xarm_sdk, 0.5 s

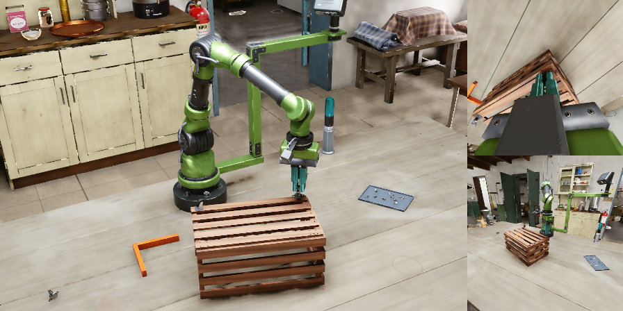R 350 154 185, 0 0 -100, 66 75 0, 8. Camera 1514 -548 981, -81 36 -46, 42 90 -4
arm.set_servo_cartesian([349.6, 153.9, 185.0, -179.7, -0.1, 138.6])
arm.set_gripper_position(76)

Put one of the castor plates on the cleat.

arm.set_servo_cartesian([360.5, 115.2, 200.6, -179.8, 0.0, 132.8])
arm.set_gripper_position(0)
